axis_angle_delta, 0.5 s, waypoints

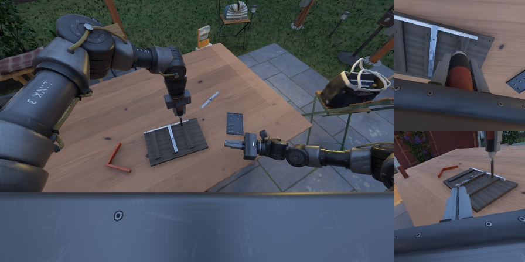R 402 -136 141, 17 98 -9, 99 -17 0, 2. L 574 84 145, 0 0 -100, 34 -94 0, 32. Base. Head 0 60. Camera 116 0 751, 50 0 -87, 0 -100 0

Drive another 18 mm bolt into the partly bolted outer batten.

right position: 0.1 0.0 -0.1; gripper: 0.0
left position: 0.0 0.0 -0.5; rotation: -0.75 -0.42 -0.52 0.3; gripper: 1.0
base: 0.0 0.0 0.0
head: 0.1 -0.1
